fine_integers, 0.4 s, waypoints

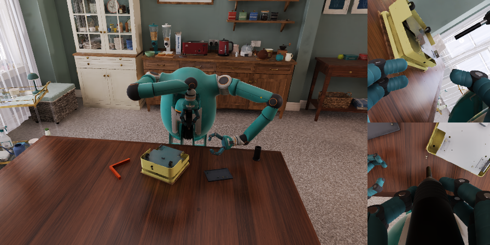R 302 30 279, -1 -2 -100, 9 -100 1, 22, tips 0 -19 146, 12 21 146, -12 17 147. L 279 155 118, 34 -94 -2, -53 -21 82, 50, tips 0 34 131, 12 -33 132, -12 -33 132. Base. Camera 1551 108 922, -89 -8 -46, -9 100 1
30181,3024,27913,31239,1356,-215,2159,0,-1950,14565,1151,2089,14639,-1151,1750,14657,27890,15527,11783,16306,-2080,7351,4955,0,3401,13105,1151,-3273,13225,-1151,-3256,13204,0,0,0

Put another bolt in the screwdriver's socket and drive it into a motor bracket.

32525,-10217,27873,31146,1345,-277,646,0,1133,12875,1151,-712,13241,-1152,-474,13624,27832,15648,11944,16281,-2090,7350,5025,0,3454,13099,1151,-3292,13220,-1152,-3230,13191,-7,14,1
